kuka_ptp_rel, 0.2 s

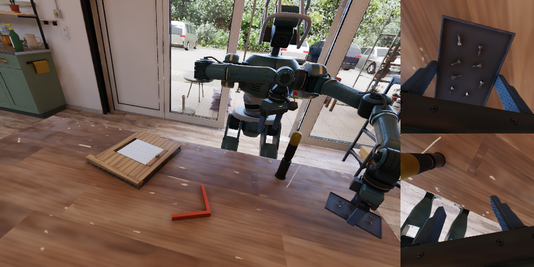R joints 99 17 -86 99 -81 95 42, 405 -9 226, 0 -1 -100, 65 -76 0, 75. L joints 90 28 -107 48 -78 77 79, 618 282 84, 0 0 -100, 87 -50 0, 96. Torso joints 345. Base. Camera 1108 -172 563, -85 -14 -51, -21 97 8

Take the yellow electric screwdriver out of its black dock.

R: PTP_REL {A1 2.19, A2 -7.56, A3 1.37, A4 -7.22, A5 1.86, A6 1.82, A7 0.83}
R: GRIP(71.0)
L: PTP_REL {A1 0.04, A2 0.06, A3 0.00, A4 0.14, A5 -0.02, A6 -0.01, A7 0.07}
L: GRIP(85.8)
